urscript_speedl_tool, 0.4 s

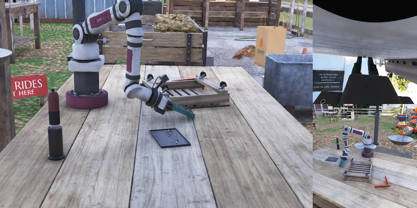R 135 459 1443, 88 43 21, -23 0 97, 15. Camera 475, 1 28 96, 100 -2 0

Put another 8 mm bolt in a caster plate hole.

speedl(in_tool([0.002, 0.000, 0.010, 0.00, 0.00, 0.00]), a=5)
rq_move(207)
